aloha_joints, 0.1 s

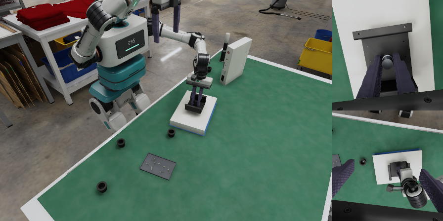R joints 136 2 -86 59 -50 116 -111, 373 10 469, 0 0 -100, 0 100 0, 128. L joints 76 28 -75 88 -100 91 -19, 515 97 79, 4 -13 -99, -97 -25 0, 21. Torso joints 296. Base. Camera 916 -694 840, -45 58 -68, 79 61 0
[1.330, 0.491, -1.303, 1.529, -1.748, 1.581, -0.323, 0.17, 2.379, 0.033, -1.496, 1.036, -0.866, 2.019, -1.936, 1.00, 0.296, 0.000, 0.000, 0.000]

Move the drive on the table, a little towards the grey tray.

[1.328, 0.490, -1.305, 1.525, -1.750, 1.579, -0.326, 0.36, 2.378, 0.034, -1.496, 1.037, -0.867, 2.018, -1.937, 1.00, 0.296, 0.000, 0.000, 0.000]
